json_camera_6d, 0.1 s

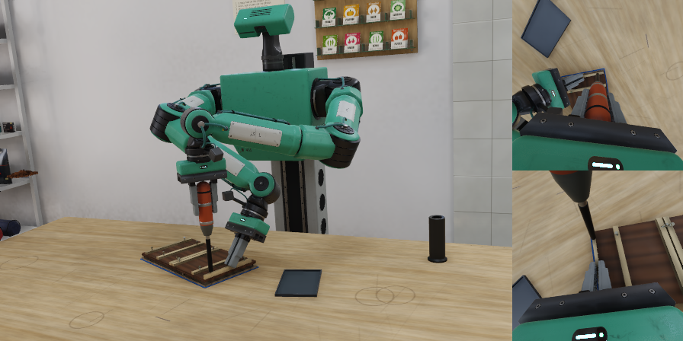R -62 231 1387, -41 89 -22, -65 -11 75, 5. L -122 92 1318, 7 98 19, -94 13 -31, 34. Base. Camera 528, -8 -98 -19
{"right": {"position": [-0.062, 0.231, 1.387], "rotation": [-0.643, -0.452, -0.619, -0.648, -0.109, 0.754], "gripper": 0.005}, "left": {"position": [-0.122, 0.092, 1.318], "rotation": [0.331, 0.157, -0.931, -0.941, 0.129, -0.313], "gripper": 0.034}, "base": [0.000, 0.000, 0.000]}

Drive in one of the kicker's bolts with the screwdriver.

{"right": {"position": [-0.062, 0.231, 1.387], "rotation": [-0.643, -0.453, -0.618, -0.649, -0.108, 0.753], "gripper": 0.000}, "left": {"position": [-0.123, 0.097, 1.318], "rotation": [0.332, 0.164, -0.929, -0.940, 0.132, -0.313], "gripper": 0.000}, "base": [0.000, 0.000, 0.000]}
